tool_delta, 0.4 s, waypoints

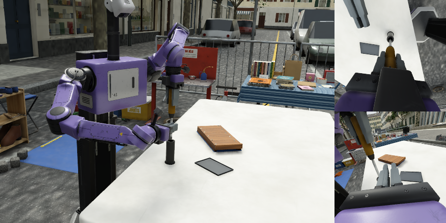R 37 421 1237, 58 7 81, 81 0 -58, 10. L 32 346 1352, 0 100 0, -59 0 81, 30. Base. Camera 1392, 1 28 96, 100 -3 0

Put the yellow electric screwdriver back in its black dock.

R500500500500500500501 L501499563500500500470 B500500500
